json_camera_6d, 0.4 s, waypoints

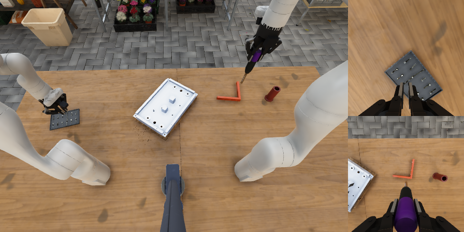R 336 -247 700, 0 49 87, 100 -2 1, 31. L -563 -31 860, 0 48 88, -41 80 -44, 9. Camera 808, 0 -49 -87
{"right": {"position": [0.336, -0.247, 0.700], "rotation": [-0.021, -0.873, 0.488, 1.000, -0.019, 0.010], "gripper": 0.031}, "left": {"position": [-0.563, -0.031, 0.860], "rotation": [0.912, 0.359, -0.197, -0.409, 0.799, -0.441], "gripper": 0.009}}

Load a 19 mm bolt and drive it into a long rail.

{"right": {"position": [0.239, -0.244, 0.696], "rotation": [-0.022, -0.873, 0.488, 1.000, -0.018, 0.013], "gripper": 0.000}, "left": {"position": [-0.559, -0.041, 0.865], "rotation": [0.571, 0.718, -0.398, -0.821, 0.499, -0.278], "gripper": 0.010}}
